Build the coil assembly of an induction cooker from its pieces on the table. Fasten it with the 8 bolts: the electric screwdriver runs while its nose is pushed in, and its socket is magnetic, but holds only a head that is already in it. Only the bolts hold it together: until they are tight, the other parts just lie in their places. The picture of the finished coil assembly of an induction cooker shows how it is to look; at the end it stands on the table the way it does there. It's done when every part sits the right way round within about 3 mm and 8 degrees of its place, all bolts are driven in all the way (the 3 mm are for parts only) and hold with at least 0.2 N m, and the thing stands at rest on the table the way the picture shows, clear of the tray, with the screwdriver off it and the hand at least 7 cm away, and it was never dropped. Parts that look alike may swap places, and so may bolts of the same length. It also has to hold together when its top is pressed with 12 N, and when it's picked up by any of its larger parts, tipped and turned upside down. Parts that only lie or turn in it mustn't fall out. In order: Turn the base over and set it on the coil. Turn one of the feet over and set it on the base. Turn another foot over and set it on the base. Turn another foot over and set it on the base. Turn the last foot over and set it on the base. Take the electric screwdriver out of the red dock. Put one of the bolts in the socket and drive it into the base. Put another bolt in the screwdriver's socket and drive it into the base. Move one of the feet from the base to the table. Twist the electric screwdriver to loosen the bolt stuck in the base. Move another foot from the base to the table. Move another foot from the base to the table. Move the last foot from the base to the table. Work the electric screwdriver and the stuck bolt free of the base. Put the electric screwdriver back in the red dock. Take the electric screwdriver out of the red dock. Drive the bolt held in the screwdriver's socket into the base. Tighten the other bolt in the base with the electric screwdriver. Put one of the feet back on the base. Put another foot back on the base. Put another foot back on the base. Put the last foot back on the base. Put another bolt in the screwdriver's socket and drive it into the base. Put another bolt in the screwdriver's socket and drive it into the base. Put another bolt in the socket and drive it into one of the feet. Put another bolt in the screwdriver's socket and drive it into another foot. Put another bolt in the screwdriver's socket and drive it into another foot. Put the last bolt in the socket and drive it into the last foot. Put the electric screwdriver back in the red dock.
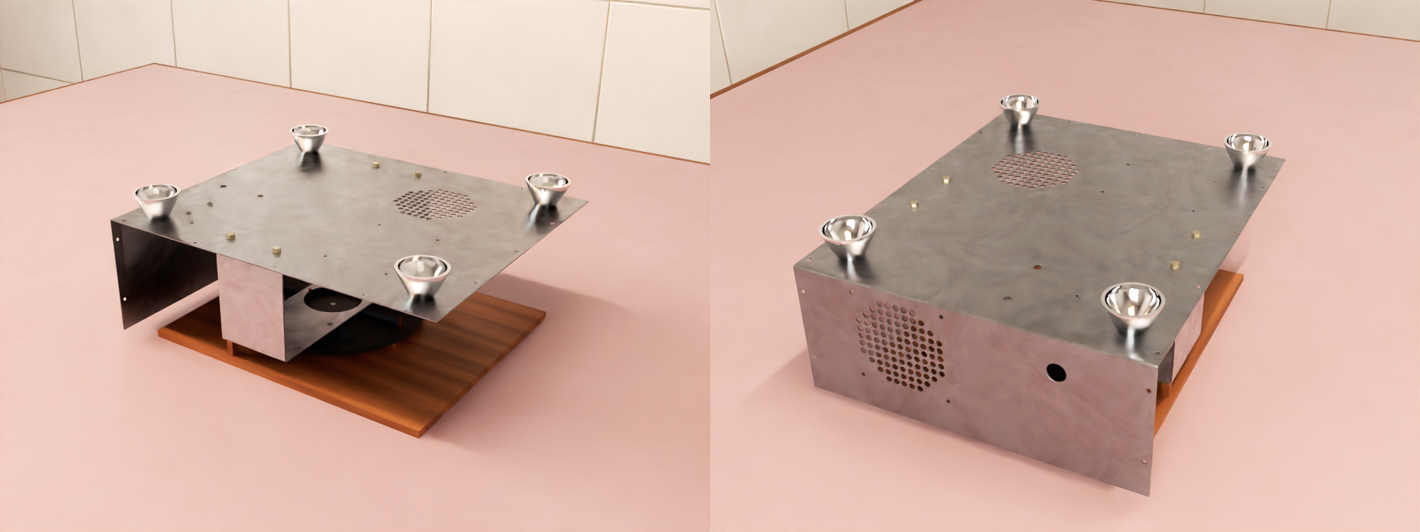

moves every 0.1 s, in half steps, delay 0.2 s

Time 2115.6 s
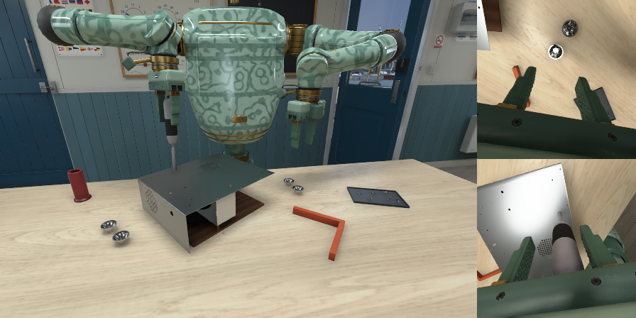C521 R454531398496600494430502571062e385469415 L548551411498600503580500559054e614482439

hold
hold
hold
hold
hold
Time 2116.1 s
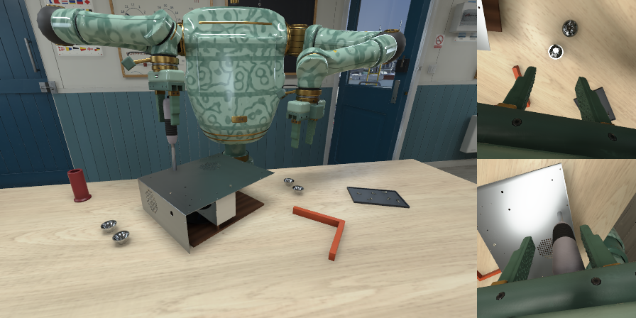C521 R454531398496600494430502571062e385469415 L548551411498600503580500559054e614482439

hold
hold
hold
hold
hold
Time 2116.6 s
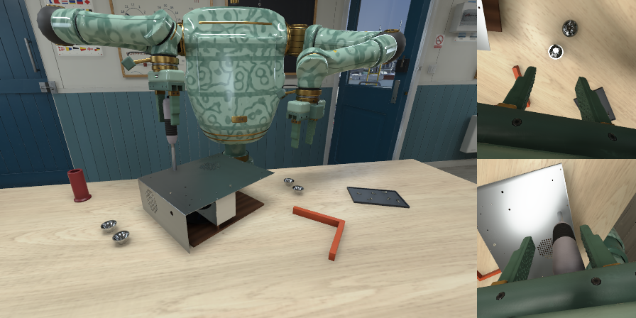C521 R454531398496600494430502571062e385469415 L548551411498600503580500559054e614482439

hold
hold
hold
hold
hold
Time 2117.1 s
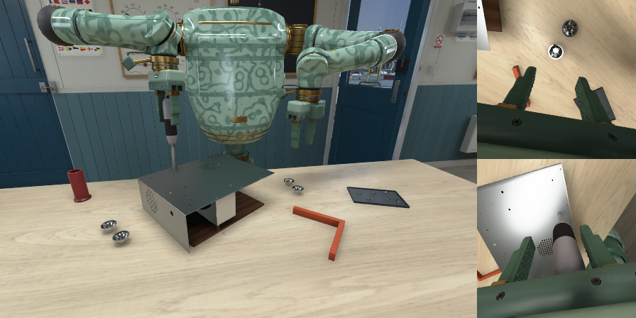C521 R454531398496600494430502571062e385469415 L548551411498600503580500559054e614482439

hold
hold
hold
hold
hold
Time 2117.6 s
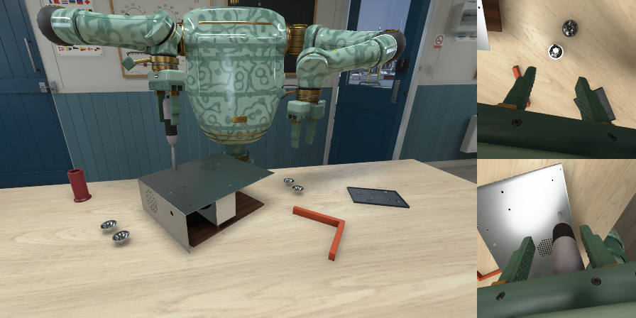C521 R454531398496600494430502571062e385469415 L548551411498600503580500559054e614482439

hold
hold
hold
hold
hold
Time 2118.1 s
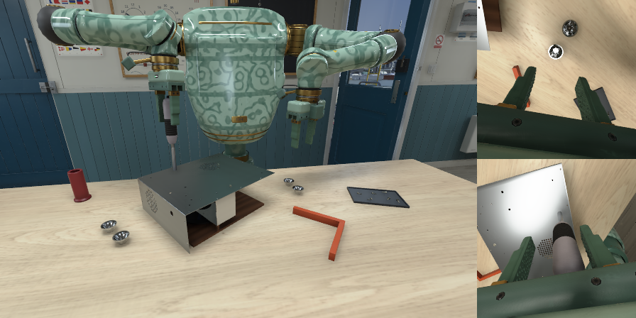C521 R454531398496600494430502571062e385469415 L548551411498600503580500559054e614482439

hold
hold
hold
hold
hold
